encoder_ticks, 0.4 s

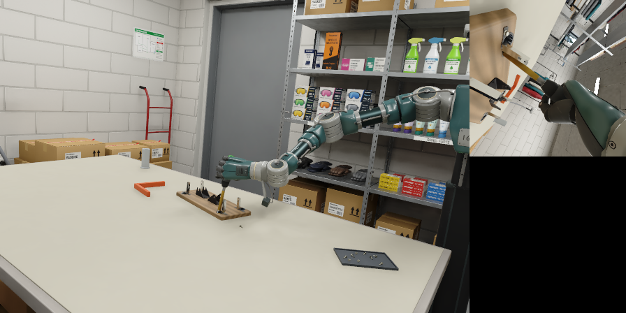R joints 45 63 -70 61 -14 -70 33, 502 -718 142, -33 -94 -10, 94 -34 3, 0, tips 35 64 103, 20 38 67, 6 37 67, -10 33 63, -22 32 60. Torso joints 700. Base. Camera 1483 65 420, -79 -58 -18, -60 79 9
2559,2765,1256,2745,1883,1253,2422,0,35,64,103,20,38,67,6,37,67,-10,33,63,-22,32,60,700,0,0,2048

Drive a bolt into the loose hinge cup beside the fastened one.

2503,2788,1232,2805,1794,1144,2633,0,34,65,102,21,47,56,5,44,61,-10,44,55,-22,42,48,700,0,0,2048
